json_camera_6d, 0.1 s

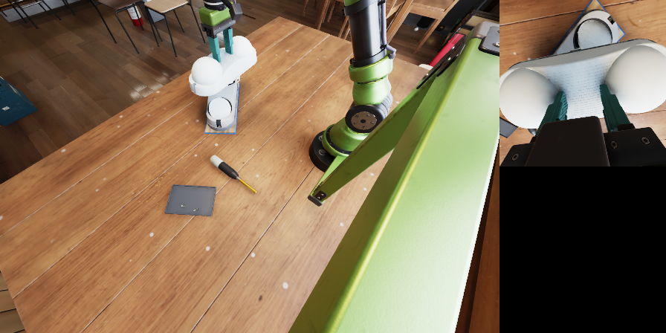R -91 -384 565, 1 47 88, 62 -70 36, 51. Camera 527, 0 -47 -88
{"arm": {"position": [-0.091, -0.384, 0.565], "rotation": [-0.786, -0.544, 0.295, 0.619, -0.697, 0.363], "gripper": 0.051}}

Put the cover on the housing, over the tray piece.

{"arm": {"position": [-0.104, -0.376, 0.571], "rotation": [-0.893, -0.395, 0.215, 0.450, -0.791, 0.414], "gripper": 0.062}}
